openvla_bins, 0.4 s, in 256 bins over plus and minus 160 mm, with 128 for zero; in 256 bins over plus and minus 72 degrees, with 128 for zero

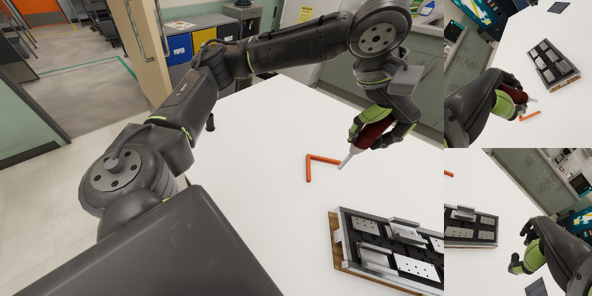R 568 251 192, 1 65 76, 69 -56 47, 26, tips 16 19 107, 16 75 107, 6 43 74, -10 40 66, -21 39 59. L 313 -18 371, -4 63 77, -97 -22 13, 27, tips 16 -25 124, 23 -68 125, 6 -67 124, -10 -43 56, -22 -42 51. Base. Head 53 49. Camera 572, 0 -66 -75

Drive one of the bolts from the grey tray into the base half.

128 128 128 128 128 128 69 128 128 128 128 128 128 128 128 128 128 128 128 128 128 128 128 128 128 128 128 128 32 128 128 128 128 128 128 128 128 128 128 128 128 128 128 128 127 39 128 128 128
